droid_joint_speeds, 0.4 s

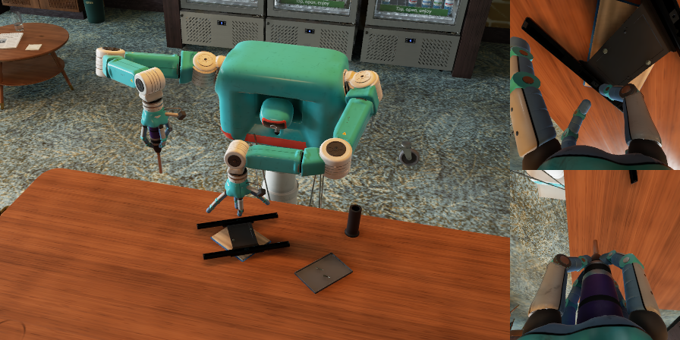R joints 70 85 -48 125 106 -98 97, 356 -329 261, -2 0 -100, 78 -63 -2, 23, tips 0 -16 122, 18 0 122, 0 21 122, -18 0 122. L joints 77 10 -73 84 -107 90 115, 388 -55 71, 0 1 -100, 89 46 0, 22, tips 0 17 123, 96 0 109, 0 -18 123, -96 0 108. Torso joints 411. Base. Camera 1626 329 1156, -79 -21 -58, -26 96 1

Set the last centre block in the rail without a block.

[0.00, 0.00, 0.00, 0.00, 0.00, 0.00, 0.00, 0.94, 0.000, 0.000, 0.000, 0.000, 0.003, 0.003, 0.000, 0.000, 0.000, 0.000, 0.000, 0.003, 0.00, 0.00, 0.00, 0.00, 0.00, 0.00, 0.00, 0.71, 0.000, 0.027, 0.010, 0.000, 0.000, 0.000, 0.000, -0.027, 0.010, 0.000, 0.000, 0.000, 0.000, 0.000, 0.000, 0.000]
